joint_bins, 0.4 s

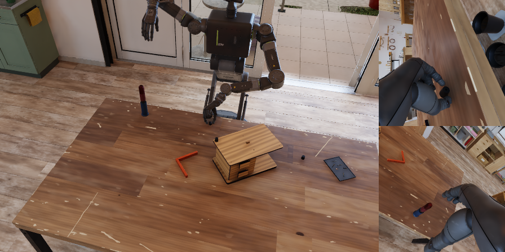R joints 16 118 21 106 113 -78 25, 368 -388 1246, 0 0 -100, 100 0 0, 96, tips 15 -12 123, 21 106 124, 4 106 125, -13 107 122, -28 104 102. L joints 64 24 -96 98 10 -49 18, 507 -11 774, 61 20 -77, -32 95 0, 13, tips 15 -28 124, 15 -67 125, 6 -44 74, -10 -40 66, -22 -39 59. Torso joints 280. Base. Camera 1896 239 2065, -70 -19 -69, -26 97 -1

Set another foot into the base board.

128 128 128 128 128 128 128 255 128 128 128 128 128 128 128 128 128 128 128 128 128 128 128 128 128 128 128 128 128 128 5 128 125 128 129 133 128 128 128 128 128 128 128 128 128 128 128 128 128 128
